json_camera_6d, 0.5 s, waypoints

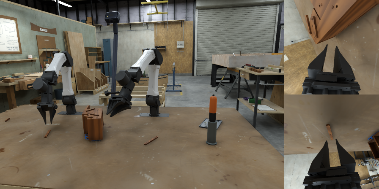R -514 153 1097, 15 93 -33, 97 -7 24, 25. L -166 99 1024, -37 85 -39, 57 53 62, 25. Camera 419, -3 -98 -21
{"right": {"position": [-0.514, 0.153, 1.097], "rotation": [-0.199, 0.360, 0.911, 0.969, -0.070, 0.239], "gripper": 0.025}, "left": {"position": [-0.166, 0.099, 1.024], "rotation": [-0.732, -0.007, 0.681, 0.574, 0.532, 0.622], "gripper": 0.025}}

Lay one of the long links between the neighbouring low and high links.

{"right": {"position": [-0.517, 0.192, 1.112], "rotation": [-0.178, 0.314, 0.933, 0.974, -0.079, 0.212], "gripper": 0.025}, "left": {"position": [-0.166, 0.099, 1.024], "rotation": [-0.732, -0.007, 0.681, 0.574, 0.533, 0.622], "gripper": 0.025}}
